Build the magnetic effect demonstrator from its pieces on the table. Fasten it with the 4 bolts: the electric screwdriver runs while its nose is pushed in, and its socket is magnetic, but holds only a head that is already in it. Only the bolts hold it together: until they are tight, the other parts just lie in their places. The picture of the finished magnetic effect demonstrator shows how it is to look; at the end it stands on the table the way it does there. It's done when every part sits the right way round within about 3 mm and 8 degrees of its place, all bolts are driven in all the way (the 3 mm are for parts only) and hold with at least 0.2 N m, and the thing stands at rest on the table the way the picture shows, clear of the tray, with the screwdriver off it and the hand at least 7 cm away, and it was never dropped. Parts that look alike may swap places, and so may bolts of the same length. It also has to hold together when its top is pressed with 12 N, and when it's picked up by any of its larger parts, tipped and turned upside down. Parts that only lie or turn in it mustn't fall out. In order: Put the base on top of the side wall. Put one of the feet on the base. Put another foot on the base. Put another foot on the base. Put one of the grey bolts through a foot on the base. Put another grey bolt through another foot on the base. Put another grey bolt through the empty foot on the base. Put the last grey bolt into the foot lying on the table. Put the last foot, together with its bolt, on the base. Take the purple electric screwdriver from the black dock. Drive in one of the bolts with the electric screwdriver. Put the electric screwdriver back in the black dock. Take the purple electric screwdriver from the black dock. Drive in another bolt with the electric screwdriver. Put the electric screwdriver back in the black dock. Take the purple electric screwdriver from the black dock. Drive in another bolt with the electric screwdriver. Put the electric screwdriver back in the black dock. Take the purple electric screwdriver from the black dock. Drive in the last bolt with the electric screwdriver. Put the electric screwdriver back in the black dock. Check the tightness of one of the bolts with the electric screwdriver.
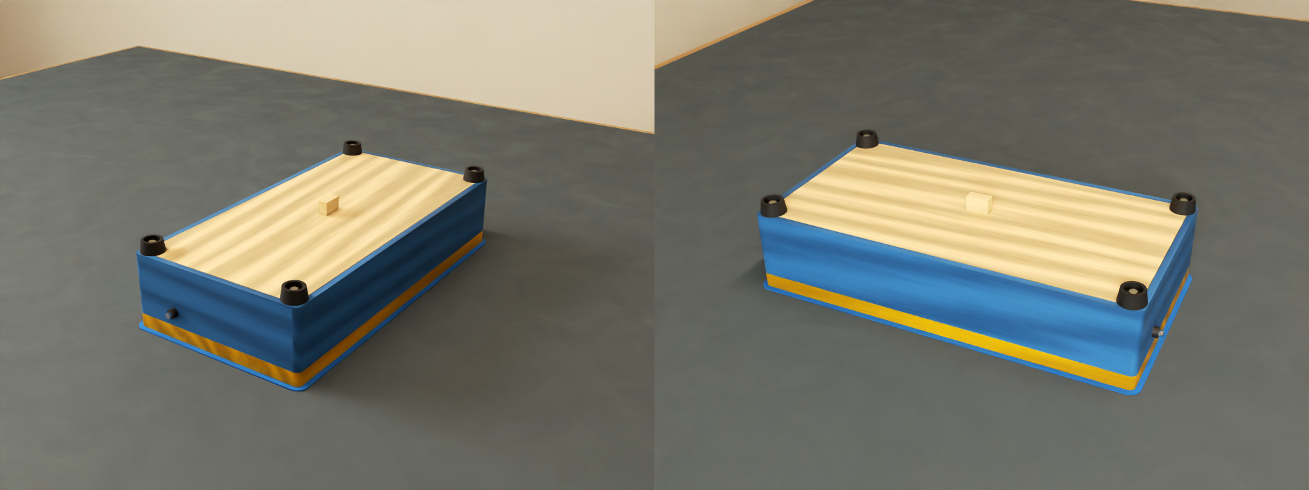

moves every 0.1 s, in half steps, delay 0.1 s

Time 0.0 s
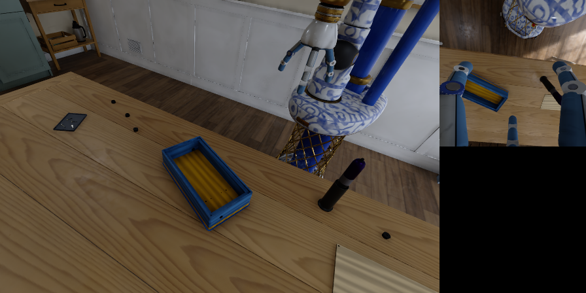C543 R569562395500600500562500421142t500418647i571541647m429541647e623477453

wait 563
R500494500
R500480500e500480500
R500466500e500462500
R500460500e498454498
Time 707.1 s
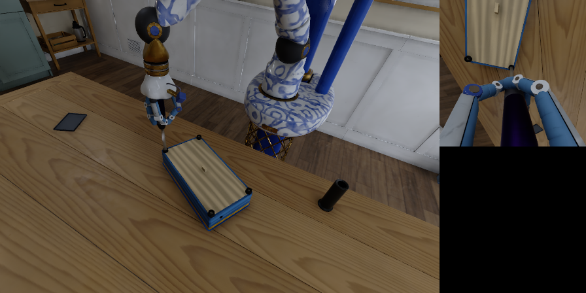C543 R467597377499600496405498469023t500483645i511484637m507521638e528487404

hold
hold
hold
hold
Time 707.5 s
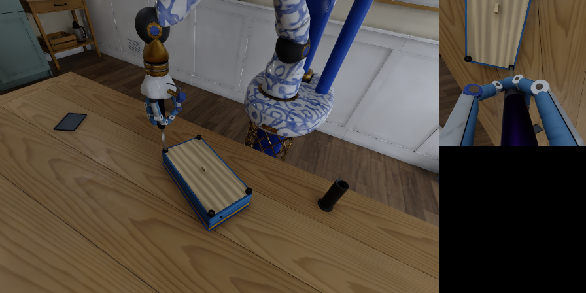C543 R467597377499600496405498469023t500483645i511484637m507521638e528487404

hold
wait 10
R495520506
R495512506
R495502506i480510493
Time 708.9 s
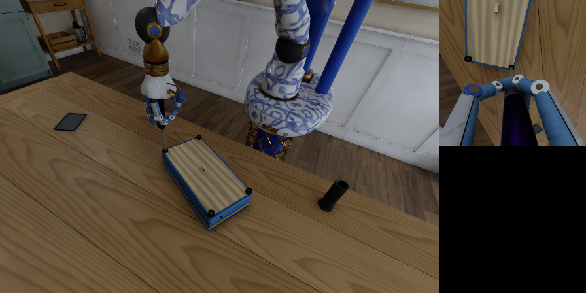C543 R467597377499600496405498469023t500483645i511484637m507521638e529487405

R496494504
R498486504
R500480502
R502470500
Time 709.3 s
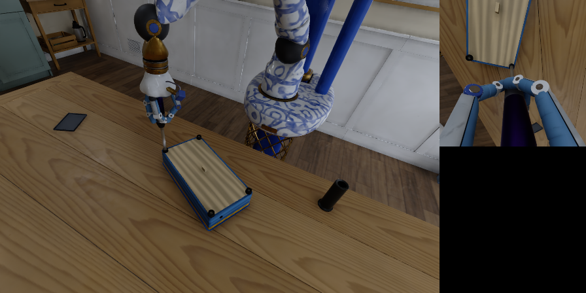C543 R466595377499600497405498469022t500483646i510485637m506522639e530486405

R508468501t500523488i478508492m507471489
R521474496
R539484490
R560488484t500523487
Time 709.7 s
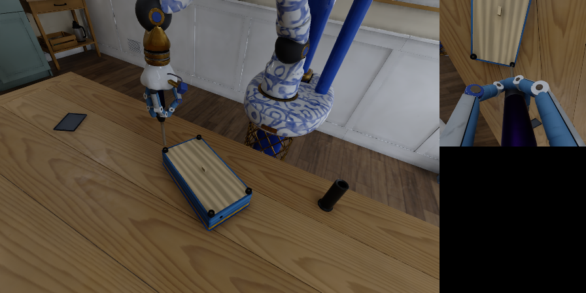C543 R469589377498600498405497469022t500484646i510486638m505523640e535483407

R583490478
R595490476
R603492474
R603494474
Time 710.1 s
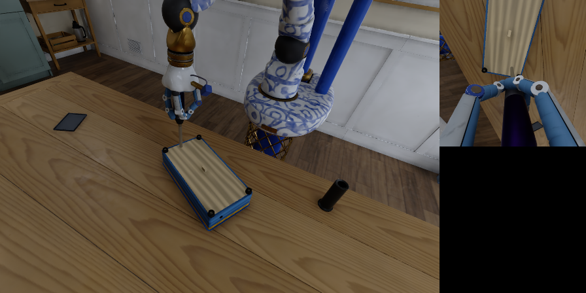C543 R487588372497600498405496469021t500484646i510486638m505523640e546477410

R601492472
R599490472
R599490476
R601488478
